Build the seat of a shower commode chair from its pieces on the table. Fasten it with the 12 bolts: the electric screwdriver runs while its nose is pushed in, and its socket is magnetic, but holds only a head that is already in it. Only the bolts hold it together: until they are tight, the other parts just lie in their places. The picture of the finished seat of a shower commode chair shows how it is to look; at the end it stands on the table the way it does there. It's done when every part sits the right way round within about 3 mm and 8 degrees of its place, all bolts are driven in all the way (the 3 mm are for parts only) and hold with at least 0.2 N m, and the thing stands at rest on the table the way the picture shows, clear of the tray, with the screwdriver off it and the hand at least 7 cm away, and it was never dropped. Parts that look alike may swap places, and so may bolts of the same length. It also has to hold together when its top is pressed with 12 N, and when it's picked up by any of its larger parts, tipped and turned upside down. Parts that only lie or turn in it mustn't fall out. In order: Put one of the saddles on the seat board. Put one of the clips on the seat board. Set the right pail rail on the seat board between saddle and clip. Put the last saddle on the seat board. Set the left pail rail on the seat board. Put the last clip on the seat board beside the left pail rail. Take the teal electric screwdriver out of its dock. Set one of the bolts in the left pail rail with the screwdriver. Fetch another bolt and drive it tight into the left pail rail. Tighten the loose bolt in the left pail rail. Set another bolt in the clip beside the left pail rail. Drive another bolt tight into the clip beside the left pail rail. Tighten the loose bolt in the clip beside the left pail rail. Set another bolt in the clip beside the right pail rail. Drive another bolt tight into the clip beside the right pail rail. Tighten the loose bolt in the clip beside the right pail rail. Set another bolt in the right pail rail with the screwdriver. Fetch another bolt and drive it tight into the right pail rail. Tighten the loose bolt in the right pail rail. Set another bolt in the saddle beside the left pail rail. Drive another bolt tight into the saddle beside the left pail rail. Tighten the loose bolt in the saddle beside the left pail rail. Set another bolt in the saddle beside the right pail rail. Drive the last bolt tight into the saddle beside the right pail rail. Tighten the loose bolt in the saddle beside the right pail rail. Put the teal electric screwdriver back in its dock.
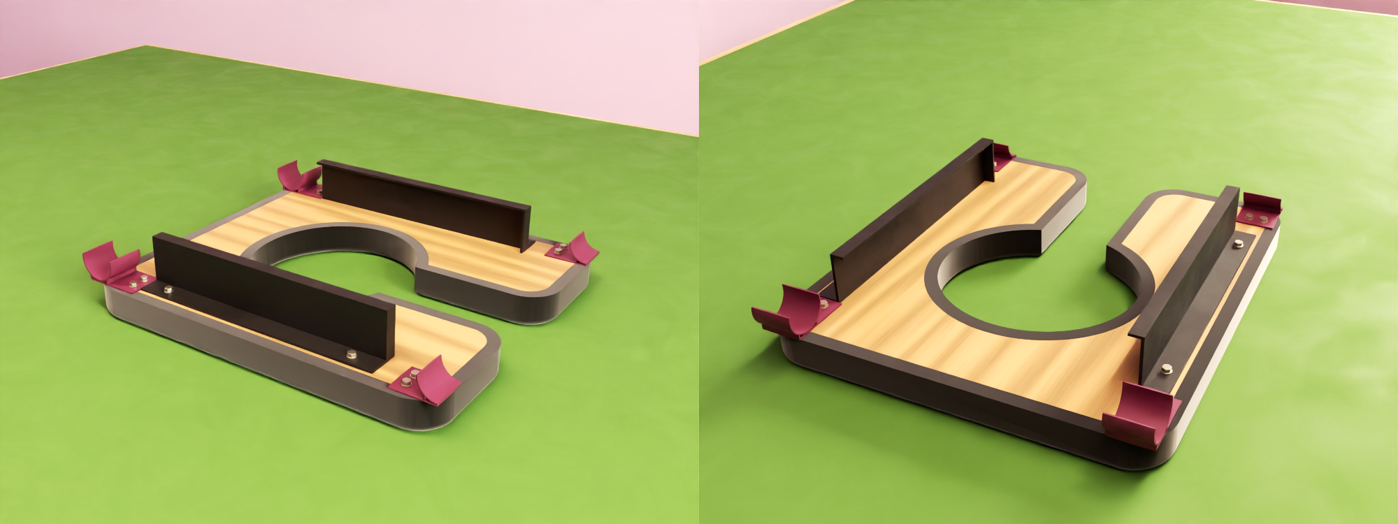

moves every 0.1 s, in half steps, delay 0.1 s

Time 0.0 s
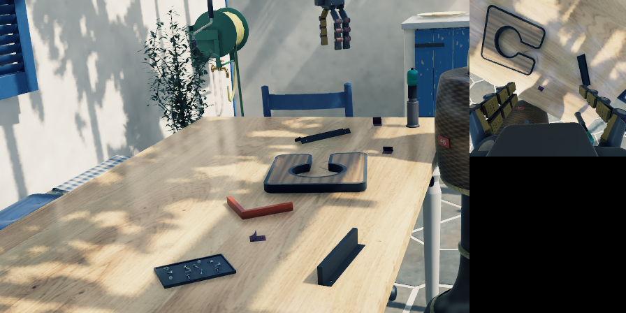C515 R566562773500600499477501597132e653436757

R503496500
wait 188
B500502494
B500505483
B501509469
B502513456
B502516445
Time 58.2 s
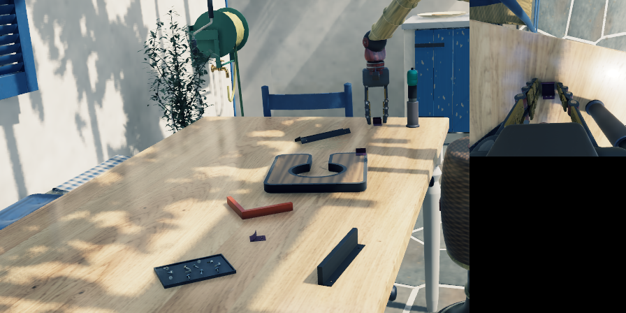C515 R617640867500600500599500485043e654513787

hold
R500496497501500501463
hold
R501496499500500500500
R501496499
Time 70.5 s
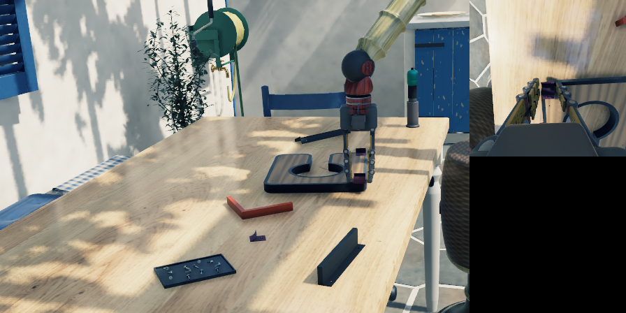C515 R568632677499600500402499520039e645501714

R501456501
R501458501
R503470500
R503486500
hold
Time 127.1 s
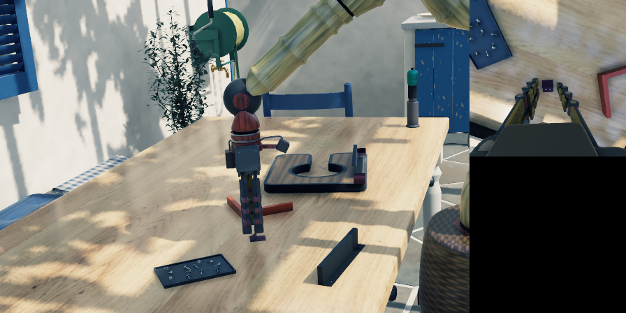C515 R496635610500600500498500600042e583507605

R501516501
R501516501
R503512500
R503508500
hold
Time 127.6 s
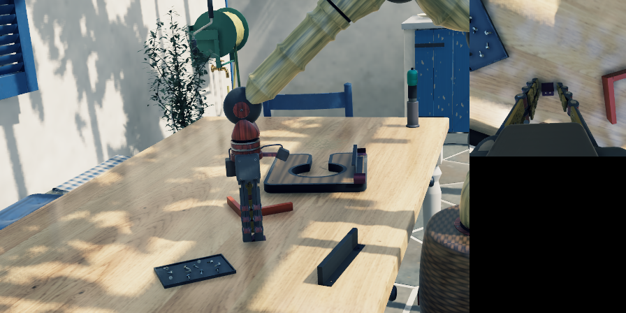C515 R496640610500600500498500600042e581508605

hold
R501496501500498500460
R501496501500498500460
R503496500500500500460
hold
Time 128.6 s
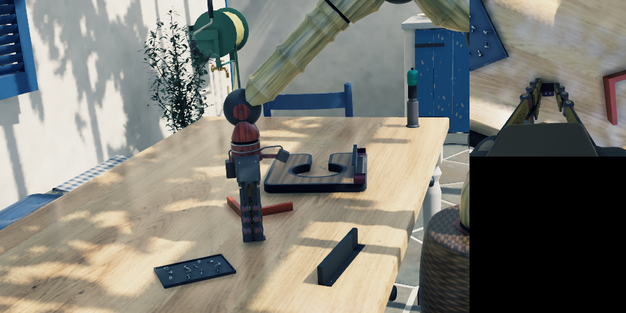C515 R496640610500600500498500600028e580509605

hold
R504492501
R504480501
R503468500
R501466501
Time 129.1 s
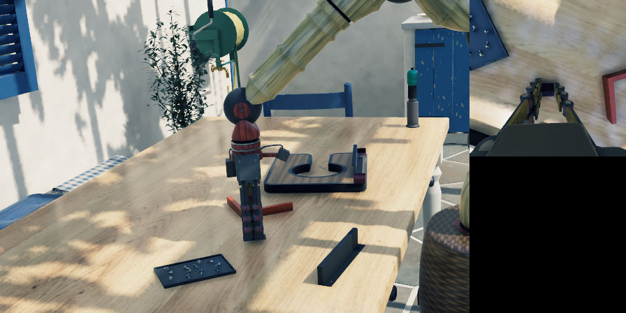C515 R496639610500600500498500600028e581508605

R501472501
R501482501
hold
hold
hold
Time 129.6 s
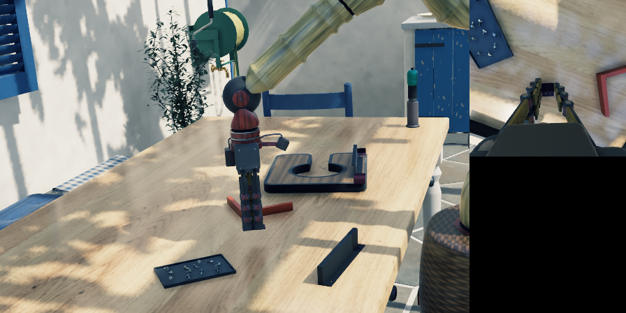C515 R496633610500600500498500600028e583506604

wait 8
R503492506499504501500
R505484513499508501500
R507474528500516500500
R509466546501526499500
R512462569500532500500
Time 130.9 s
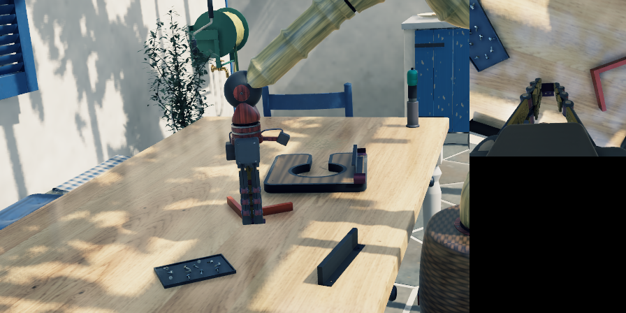C515 R496630614500600499506501600028e585505605

R519462586501536501500
R522468597503536500500
R520474598501534499500
R519480600501534499500
R521480601501532499500
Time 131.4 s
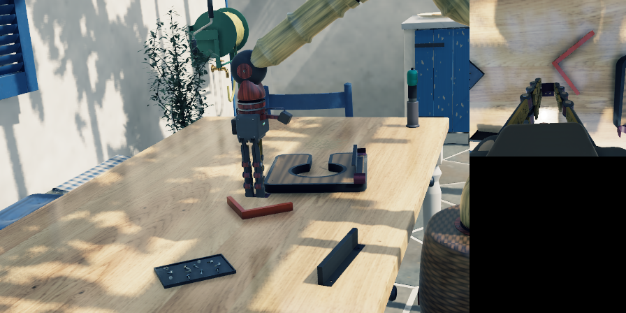C515 R501622638500600499537501593028e590503612

R522480603503532500500
R522484603503530500500
R522488603503530500500
R519490603501530499500
R519490603501530499500
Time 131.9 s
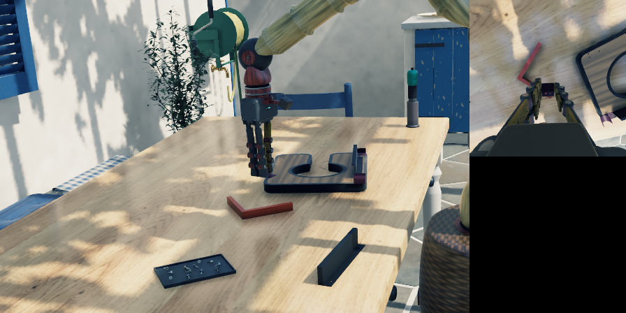C515 R506619665500600500562500578028e590503621

R518492604503530500500
R519492605503530500500
R519490603503528500500
R521492601501528501500
R523492598501530501500
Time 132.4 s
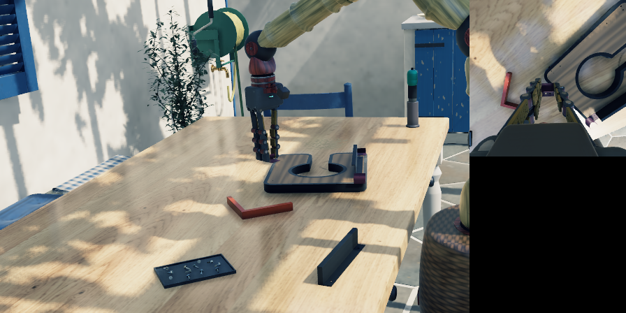C515 R511617693500600500581500559028e588506633

R523494598501530499500
R520494598501530499500
R519500600503530500500
R519500600503530500500
R519502600503532500500
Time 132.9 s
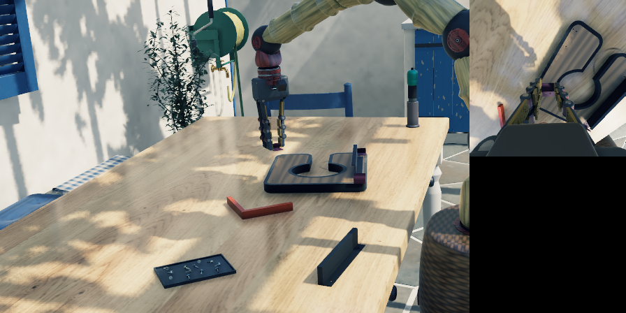C515 R516617720500600499594500534028e585512647

R516502600503532500500
R518506598503532500500
R519510597503534500500
R519518591503536500500
R516524583503536500500
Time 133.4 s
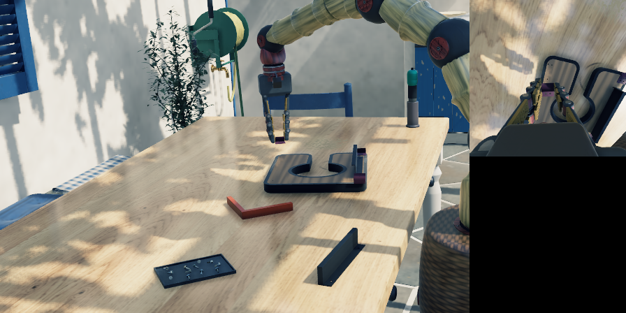C515 R521620747501600499600499504028e582523664

R512532566503532500500
R510536545503526500500
R508534524503518500500
R506526505
R503518497501502501500
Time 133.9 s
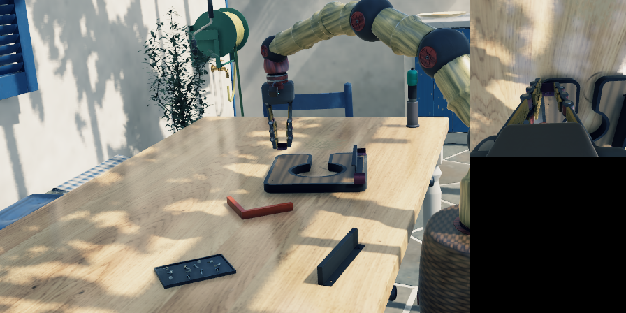C515 R524629761501600500598499480028e580534675

R501508496
R501504496
hold
hold
hold
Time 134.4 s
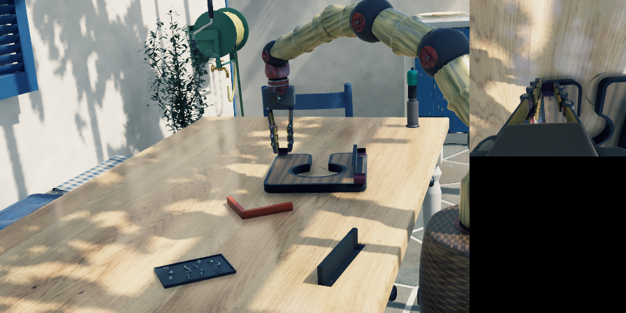C515 R524632760501600500598499480028e580535675

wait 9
R500498497
hold
R498500496
R498502496
R498504496
R500502497
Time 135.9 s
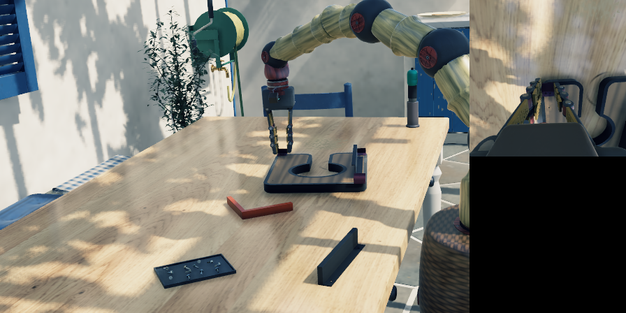C515 R524633760501600500598499480028e580536675

R501500499
R501498499
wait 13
R501496496
hold
R500498497500498500500
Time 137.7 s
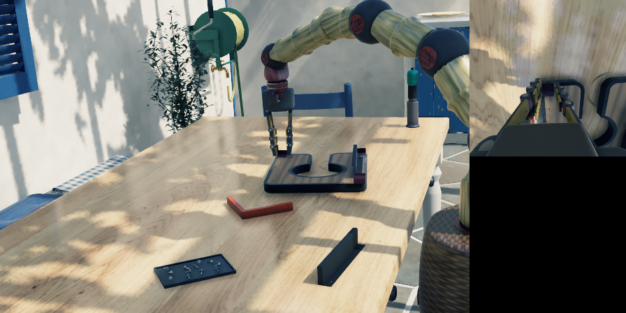C515 R523634760501600500598499480028e580536676

hold
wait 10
R503498497500500500515
R503498497500500500511
hold
hold
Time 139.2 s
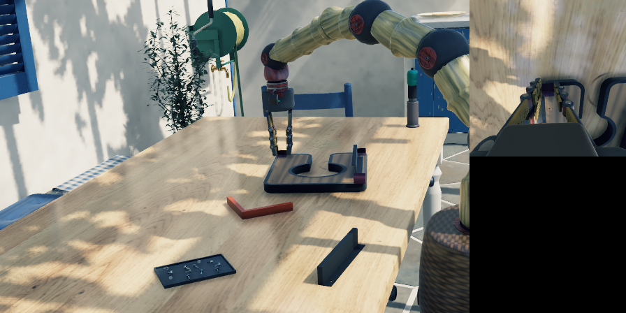C515 R523634760501600500598499481028e580536676

hold
hold
hold
R500494497
R500492497
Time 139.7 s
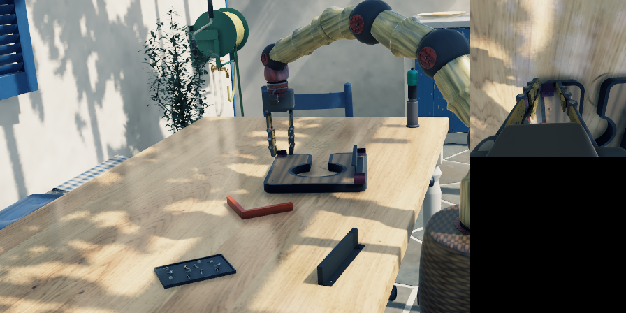C515 R523634760501600500598499481039e580536676

R500486497
R501478499
R501462499
R501454499
R500454500
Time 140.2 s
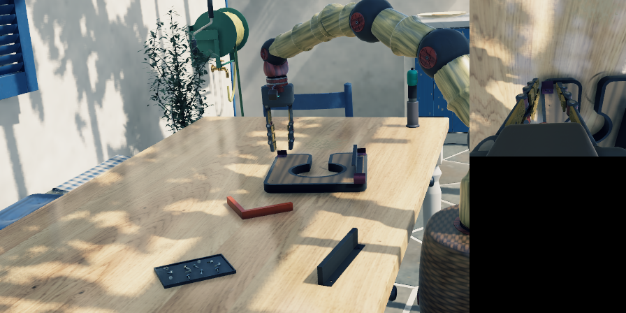C515 R523629760501600500598499481039e580535675

R500466497
R500482497
hold
hold
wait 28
R503492494500498500487
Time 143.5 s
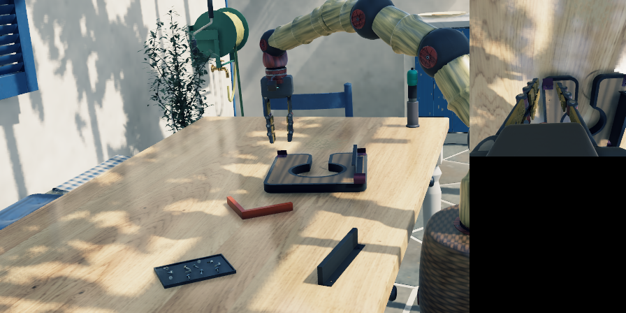C515 R523624760501600500598499481039e581533675

R504486487500490500500
R503478473500480500500
R504470455500468500500
R506466435500458500500
R507464419500454500500
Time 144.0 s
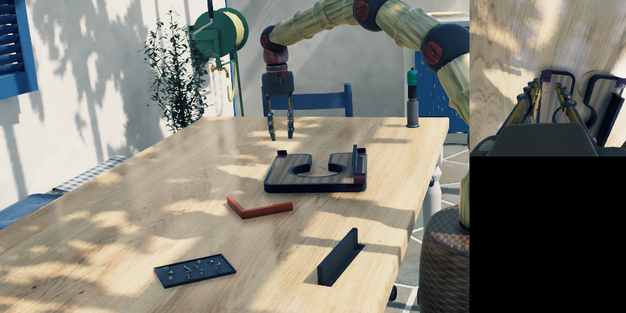C515 R523620753501600500600499499032e582528670

R510468408499454501500
R511472401499456501500
R512478399499458499500
R509482399499458499500e519468438
R508486398499458499500
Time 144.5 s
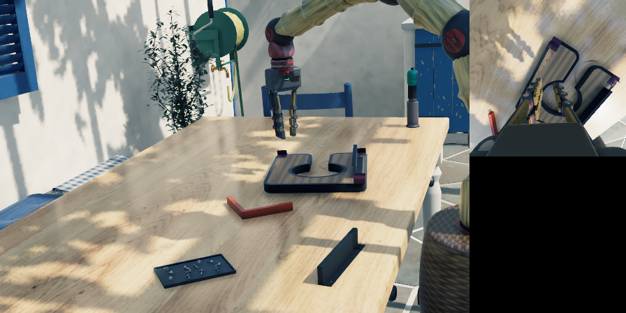C515 R526613729500600501592500539026e589512652

R506486394497460500500
R506482394497460500500
R512488393499462499500
R510492395499462499500
R509492396497462500500
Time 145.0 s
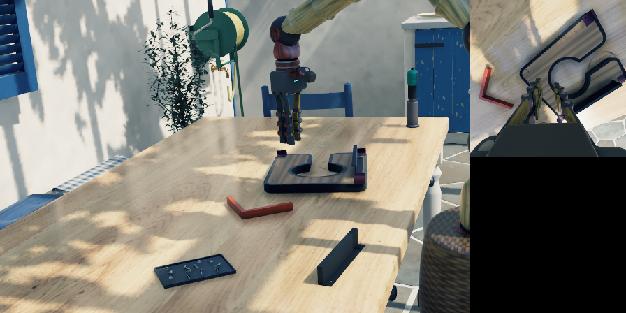C515 R527610701500600501572499570026e597503634

R509494396497462500500
R509494396499462499500
R510494392499462499500
R510490389497460500500
R512490388497460500500
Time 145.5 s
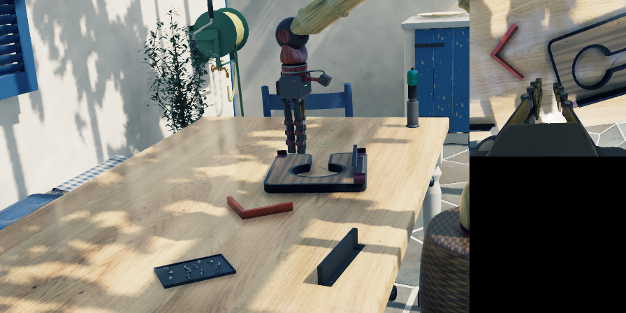C515 R530610673500600501543499590026e607497618

R510496389497462500500
R509502391497462500500
R509504394497460500500
R509502396497460500500
R508498398496462499500
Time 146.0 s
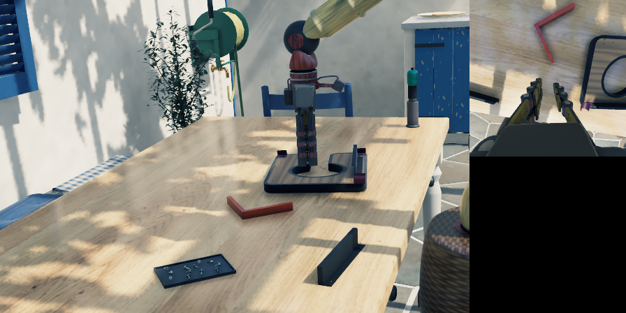C515 R532610644500600501507499600026e618495607

R508498401496462499500
R509500399497462500500
R511502398497462500500
R513504398497462500500
R512506396497460500500
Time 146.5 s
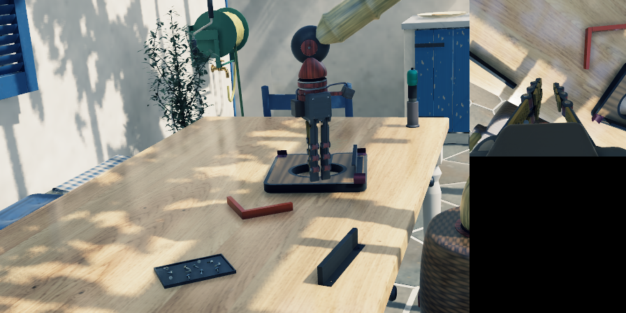C515 R534611617500600501472499596026e626494602

R512508393497458500500
R510510392497456500500
R510512392497454500500
R509518394496452499500
R508524401496450499500
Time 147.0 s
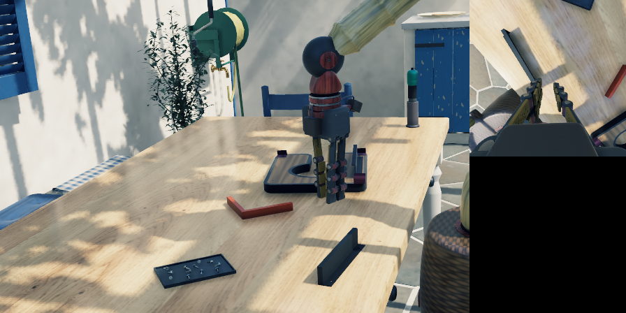C515 R537614588500600502437499577026e628494601

R506532415496452499500
R505538436497458500500e470514488
R503540459497468500500
R502536480496482502500
R498526493496492502500
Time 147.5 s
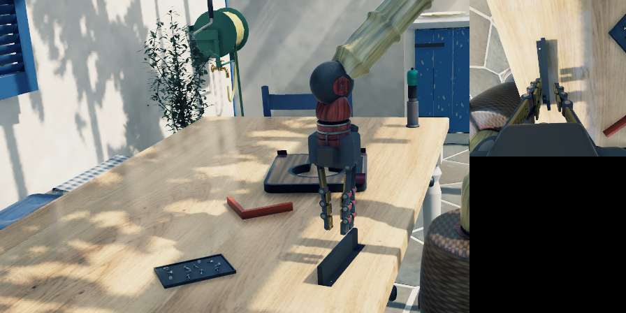C515 R538624571500600501413500549026e621497598

R501516501
R500506500
hold
hold
hold
hold
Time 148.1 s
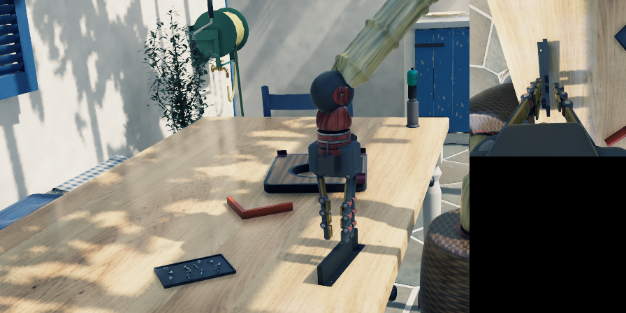C515 R538628570500600500412500548026e619497597

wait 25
R501498501
R501500501
R503504500
R504506498
R506508497500502500500
R503512497
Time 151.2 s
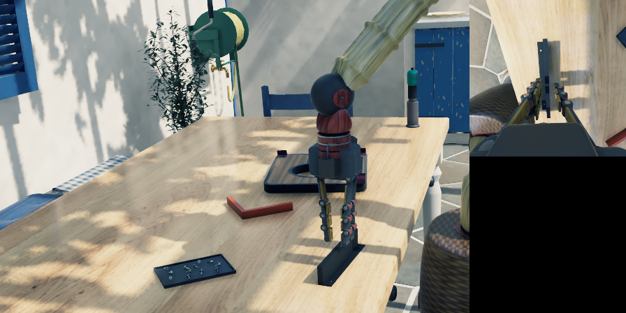C515 R538629570500600500412500548026e618497597

R501516499
R503518500
R504518501
R503514503
R503508503
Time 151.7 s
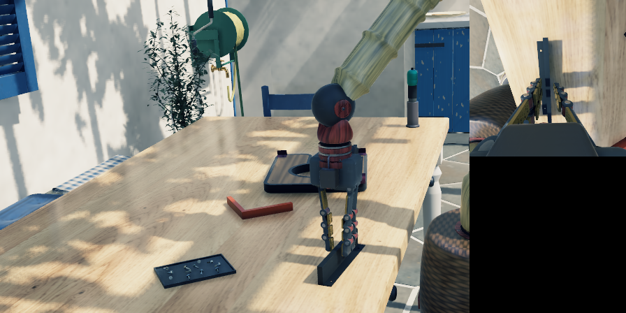C515 R538635569500600500412500548026e615499596

hold
hold
R501498501500500500474
hold
hold
hold
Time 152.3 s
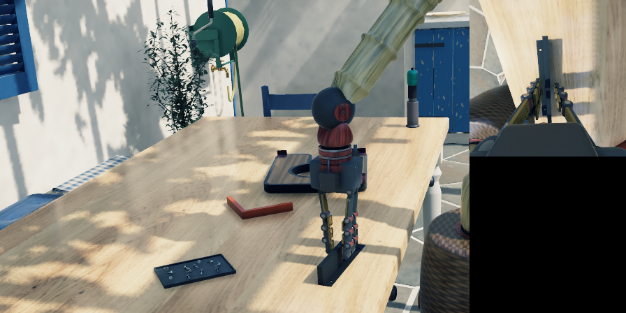C515 R538636570500600500412501548026e614499596

hold
hold
hold
hold
hold
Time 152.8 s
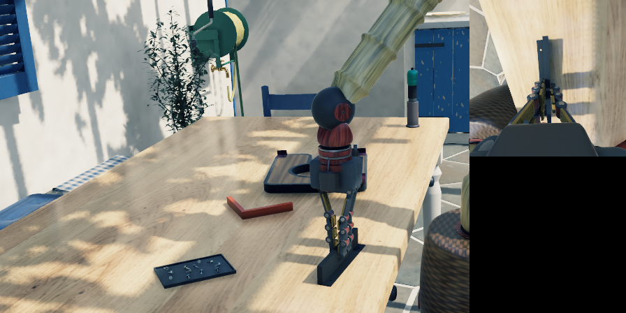C515 R538636570500600500412501548009e614499596

hold
hold
R501494501
R501490501
R503476500
R504466501
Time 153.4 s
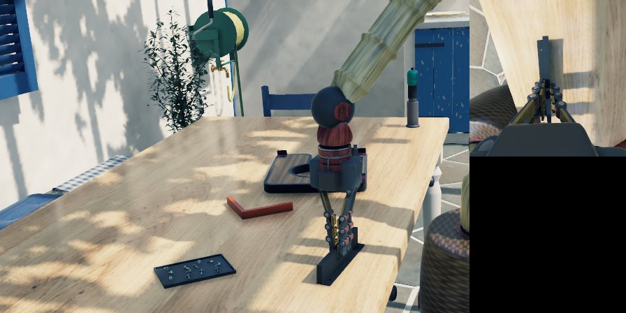C515 R538635570500600500413501548009e615499596

R503466503
R500474503
R500484500
hold
hold
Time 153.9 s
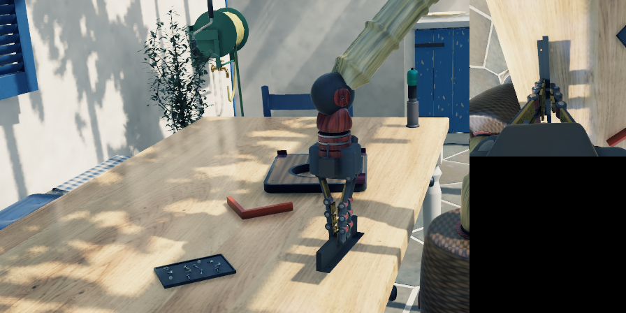C515 R538629570500600500413501548009e618497597

hold
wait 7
R502494504500504500500
R500488511500512500500
R498476526499524501500
R499466545499538501500
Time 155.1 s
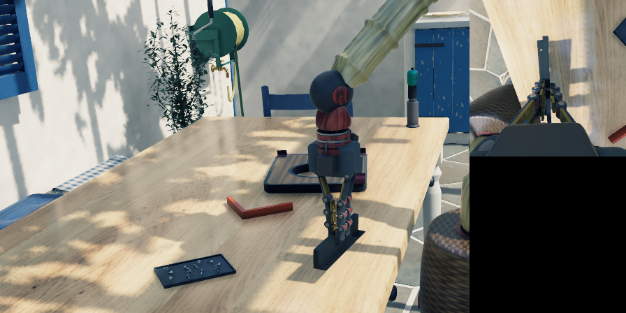C515 R538627571500600500416501554009e619497597

R497464568500550500500
R493466587500556500500
R489470599503556500500
R490472605503556500500
R491476606503554500500
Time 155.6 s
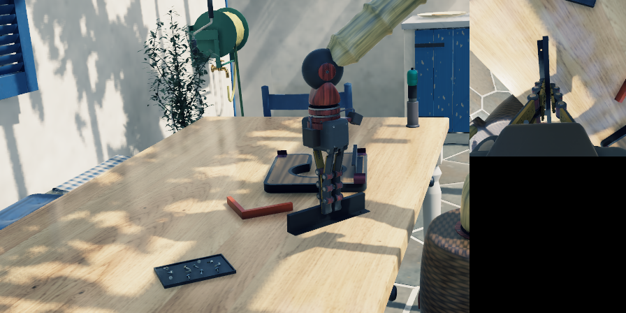C515 R536619592499600498449501586009e625496601

R491480606503552500500
R490484605503550500500
R488486604503548500500
R490486605503548500500
R490484605501548501500
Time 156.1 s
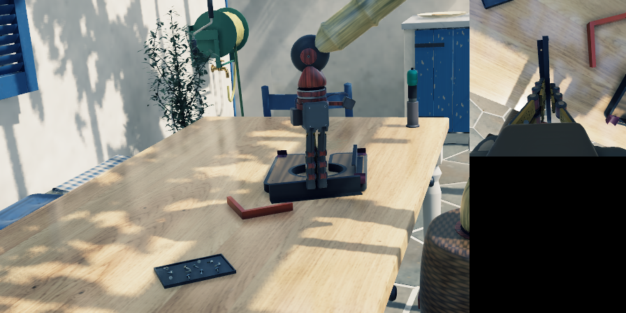C515 R532615619499600498493502600009e624495602

R491486606501548501500
R490490608503548500500
R487494608503546500500
R485494607503546500500
R485494607501548501500
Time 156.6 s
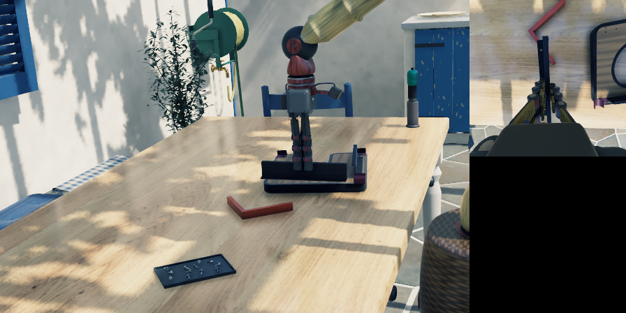C515 R529613648498600498536503593009e616495608

R488496607501548501500
R488498607501548501500
R488500607501548501500
R490500608501550501500
R491500606501550501500
